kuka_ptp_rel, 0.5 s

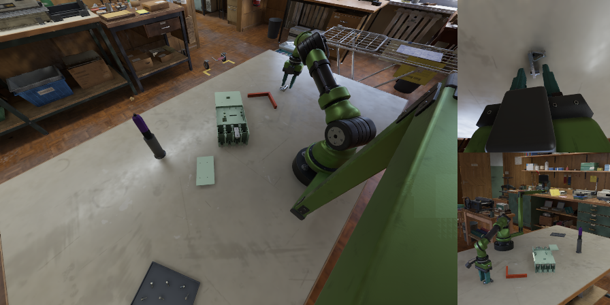R joints 29 67 -43 53 -111 -90 42, 393 -410 27, -1 5 -100, 98 18 0, 36. Camera 31 449 536, 41 -41 -81, -71 -71 0

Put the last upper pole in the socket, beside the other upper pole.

PTP_REL {A1 0.36, A2 1.52, A3 0.17, A4 -0.69, A5 0.23, A6 1.00, A7 -0.42}
GRIP(0.3)
